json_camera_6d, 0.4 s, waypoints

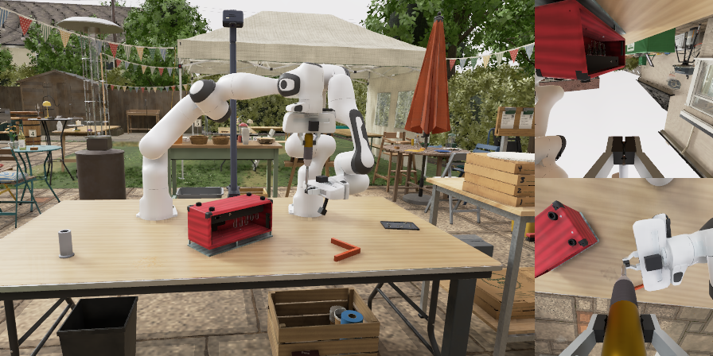R 156 -137 1392, -3 97 22, 97 -3 25, 34. L 161 52 1437, -88 12 -45, 47 18 -87, 2. Camera 1281, 2 -98 -19
{"right": {"position": [0.156, -0.137, 1.392], "rotation": [-0.248, -0.222, 0.943, 0.968, -0.027, 0.248], "gripper": 0.034}, "left": {"position": [0.161, 0.052, 1.437], "rotation": [0.023, 0.976, 0.218, 0.466, 0.183, -0.866], "gripper": 0.002}}

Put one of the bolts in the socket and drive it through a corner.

{"right": {"position": [0.156, -0.125, 1.394], "rotation": [-0.249, -0.220, 0.943, 0.968, -0.028, 0.249], "gripper": 0.024}, "left": {"position": [0.161, 0.051, 1.437], "rotation": [0.023, 0.976, 0.218, 0.466, 0.183, -0.866], "gripper": 0.005}}
